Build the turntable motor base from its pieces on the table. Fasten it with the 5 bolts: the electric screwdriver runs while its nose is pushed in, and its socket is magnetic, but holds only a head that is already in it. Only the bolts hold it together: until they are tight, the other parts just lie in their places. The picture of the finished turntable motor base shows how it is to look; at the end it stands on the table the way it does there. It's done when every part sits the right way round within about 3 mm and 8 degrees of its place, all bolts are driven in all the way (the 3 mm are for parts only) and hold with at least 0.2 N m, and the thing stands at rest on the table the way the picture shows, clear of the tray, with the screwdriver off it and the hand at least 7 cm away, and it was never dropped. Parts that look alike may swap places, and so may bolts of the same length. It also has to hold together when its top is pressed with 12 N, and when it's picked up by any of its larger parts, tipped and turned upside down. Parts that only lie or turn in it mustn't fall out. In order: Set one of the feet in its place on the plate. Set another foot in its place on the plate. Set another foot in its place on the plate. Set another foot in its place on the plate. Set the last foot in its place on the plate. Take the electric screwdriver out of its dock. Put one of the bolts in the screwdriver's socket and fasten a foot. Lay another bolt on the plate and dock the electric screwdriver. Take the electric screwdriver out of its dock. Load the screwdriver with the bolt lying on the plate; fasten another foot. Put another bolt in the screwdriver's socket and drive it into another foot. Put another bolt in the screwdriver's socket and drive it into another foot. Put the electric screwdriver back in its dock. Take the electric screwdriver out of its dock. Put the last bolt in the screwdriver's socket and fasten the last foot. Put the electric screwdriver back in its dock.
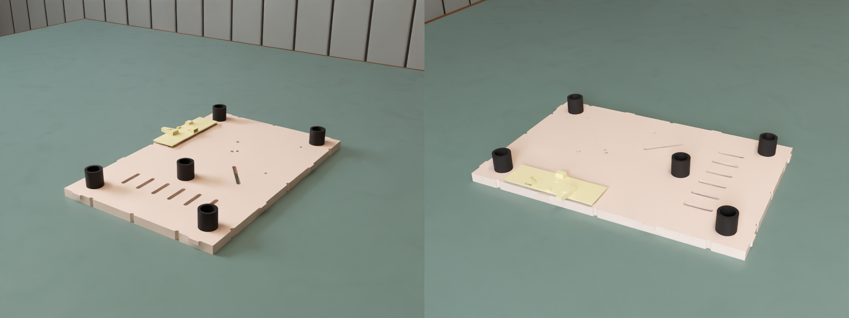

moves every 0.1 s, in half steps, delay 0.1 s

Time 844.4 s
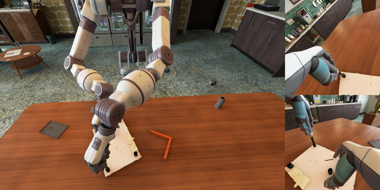C543 R448670352542586470427513433061t522502653i522613655m509554592e367624472 L455648304508600501546496589016t523462653i534419654m508431652e526589422

L500508498
L502506498
L502506498m500505497
L502506498500500500500
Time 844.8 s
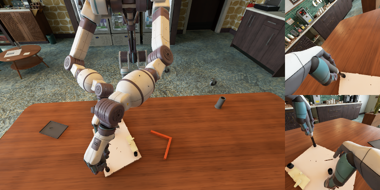C543 R448670352542586470427513433061t522502653i522613655m509554592e367624472 L455648304508600501546495589016t523462653i534419654m508431652e525589422

hold
hold
hold
Le463532522
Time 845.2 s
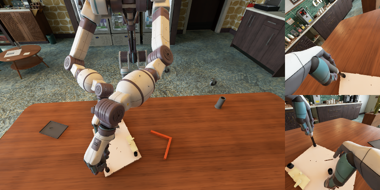C543 R448670352542586470427513433061t522502653i522613655m509554592e367624472 L455648303508600501546496589016t523462653i534419654m508431652e525589422

hold
hold
hold
hold
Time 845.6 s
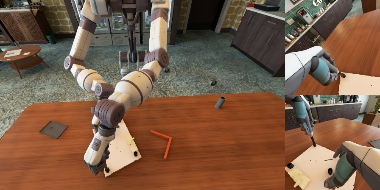C543 R448670352542586470427513433061t522502653i522613655m509554592e367624472 L455648303507600501546496589016t523462653i534419654m508431652e520593424

hold
hold
hold
hold
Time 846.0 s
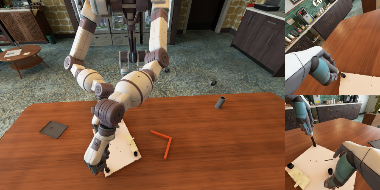C543 R448670352542586470427513433061t522502653i522613655m509554592e367624472 L455648303508600501546496589016t523462653i534419654m508431652e520593424

hold
hold
hold
hold
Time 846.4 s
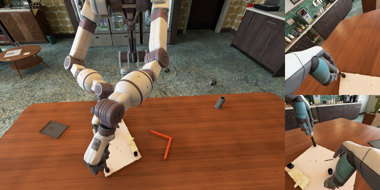C543 R448670352542586470427513433061t522502653i522613655m509554592e367624472 L455648303508600501546496589016t523462653i534419654m508431652e520593424

hold
hold
hold
hold
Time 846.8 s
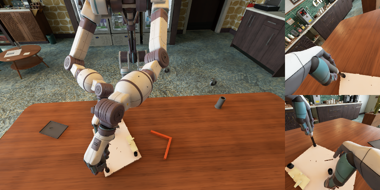C543 R448670352542586470427513433061t522502653i522613655m509554592e367624472 L455648303508600501546496589016t523462653i534419654m508431652e520593424

L502504502m500505498
L500498502
L500494500e511494494
L500494500
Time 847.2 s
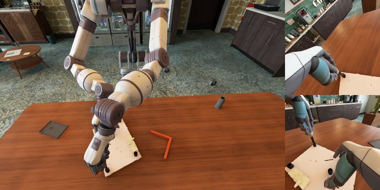C543 R448670352542586470427513433061t522502653i522613655m509554592e367624472 L455648303508600501546496589016t523462653i534419654m508430652e521593424

L502494502e515488492
L501492506
L503494508e520492497
hold
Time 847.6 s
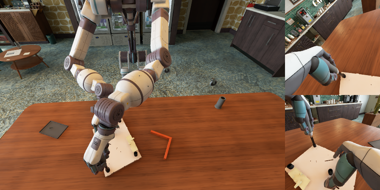C543 R448670352542586470427513433061t522502653i522613655m509554592e367624472 L455647304508600501546496589016t523462653i534419654m508430652e523591423

L502502502e513492494
L500502500
L502506500
L500508502
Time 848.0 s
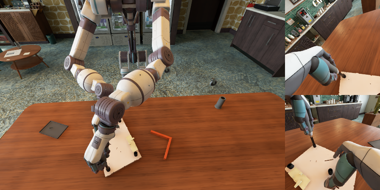C543 R448670352542586470427513433061t522502653i522613655m509554592e367624472 L456647304508600501546495589016t523462653i534419654m508430652e526590422

hold
L500502500
L500502500
hold
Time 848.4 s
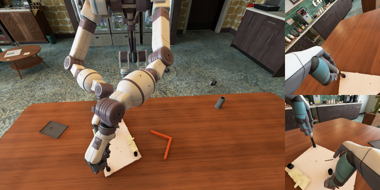C543 R448670352542586470427513433061t522502653i522613655m509554592e367624472 L456648304508600501546495589016t523462653i534419654m508430652e526591422

hold
hold
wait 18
L500496500
L500494500
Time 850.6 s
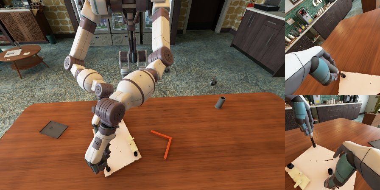C543 R448670352542586470427513433061t522502653i522613655m509554592e367624472 L456648304508600501546495589016t523462653i534419654m508430652e526591423

L498494502
L496494503
hold
Lt505468487
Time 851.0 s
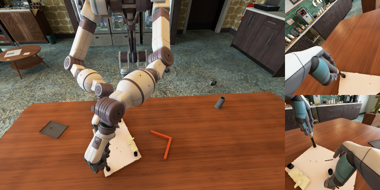C543 R448670352542586470427513433061t522502653i522613655m509554592e367624472 L455648305508600501546495589016t523462653i534419654m508430652e526591423

L500500500
L500502500
L500502500
L500504500
hold
L500500500
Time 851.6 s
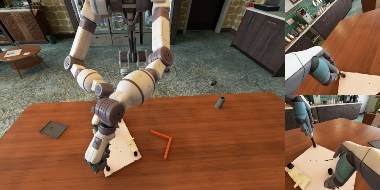C543 R448670352542586470427513433061t522502653i522613655m509554592e367624472 L455649305508600501546495589016t523462653i534419654m508430652e526591423

L500500500
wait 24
L500502500
L500508500
L500512500
L500512500
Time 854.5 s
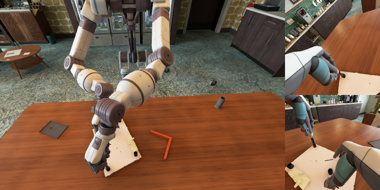C543 R448670352542586470427513433061t522502653i522613655m509554592e367624472 L455649305508600501546495589016t523462653i534419654m508430652e525591423

L500510500
L500510500
hold
hold
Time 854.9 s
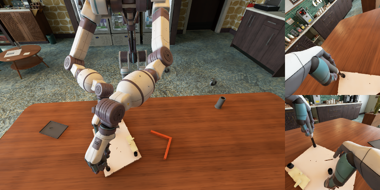C543 R448670352542586470427513433061t522502653i522613655m509554592e367624472 L455649305508600501546495589016t523462652i534419654m508430652e525591423

hold
L500510500
hold
L500508500
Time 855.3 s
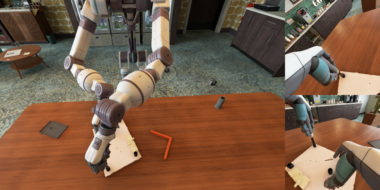C543 R448670352542586470427513433061t522502653i522613655m509554592e367624472 L455650305508600501546495589016t523462652i534419654m508430652e525591423

hold
L502508500
hold
hold
